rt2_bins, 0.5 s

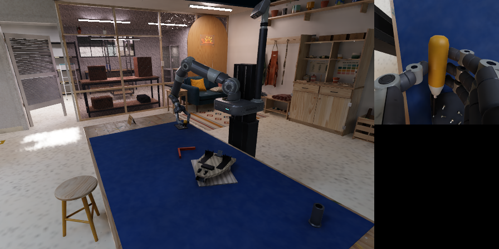R 259 -370 87, -7 64 -77, 91 -28 -31, 28, tips 0 -26 175, 30 26 178, 0 26 178, -30 25 177. Base. Camera 1134 1188 690, -47 -82 -33, -86 50 -2

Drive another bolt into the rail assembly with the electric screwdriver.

0 124 113 129 128 128 128 233 128 128 128 128 128 128 128 128 128 128 128 128 128 128 128
